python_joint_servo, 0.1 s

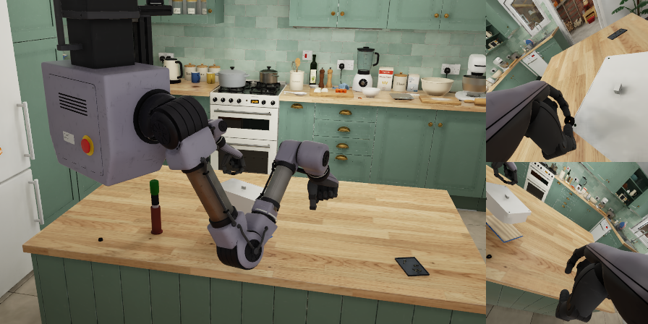R joints 13 16 120 23 -95 -3, 500 -300 313, 0 0 -100, 97 26 0, 17, tips 15 24 108, 23 69 110, 5 44 74, -11 40 66, -27 37 59. L joints 46 2 51 21 -65 -34, 704 236 217, 0 -1 -100, -87 49 -1, 5, tips 15 -30 109, 22 -57 110, 5 -44 69, -12 -41 61, -27 -38 55. Torso joints 581. Base. Camera -597 -984 901, 70 63 -33, 67 -74 1
right.servo_j([0.220, 0.271, 2.101, 0.407, -1.650, -0.059])
right.gripper.move(0.017)
right.move_thumb(0.015, 0.024, 0.108)
right.move_index(0.023, 0.069, 0.110)
right.move_middle(0.005, 0.044, 0.074)
right.move_ring(-0.011, 0.040, 0.066)
right.move_little(-0.027, 0.037, 0.059)
left.servo_j([0.801, 0.034, 0.891, 0.375, -1.138, -0.594])
left.gripper.move(0.005)
left.move_thumb(0.015, -0.030, 0.109)
left.move_index(0.022, -0.057, 0.110)
left.move_middle(0.005, -0.044, 0.069)
left.move_ring(-0.012, -0.041, 0.061)
left.move_little(-0.027, -0.038, 0.055)
torso.move(0.581)
base.move(0.000, 0.000, 0.000)

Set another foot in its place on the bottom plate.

right.move_index(0.023, 0.068, 0.110)
right.move_ring(-0.011, 0.040, 0.065)
left.servo_j([0.800, 0.034, 0.877, 0.378, -1.124, -0.601])
left.gripper.move(0.000)
left.move_thumb(0.016, -0.034, 0.108)
left.move_index(0.022, -0.054, 0.108)
left.move_ring(-0.011, -0.041, 0.062)
left.move_little(-0.027, -0.038, 0.056)
